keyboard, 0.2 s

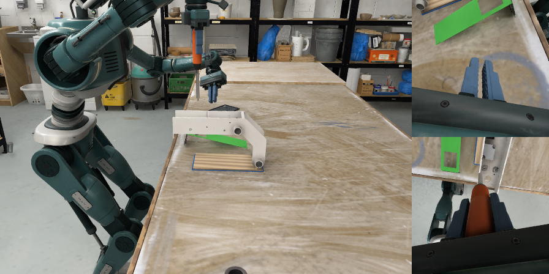R -27 175 1131, 1 100 0, 32 0 -95, 29. L 30 434 1439, -3 69 -73, -84 37 39, 8. Base. Camera 560, 0 39 92, 100 0 0

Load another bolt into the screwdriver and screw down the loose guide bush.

R> a4 f15 s14 e12 x29 L> d9 f10 w46 i8 e6 l6
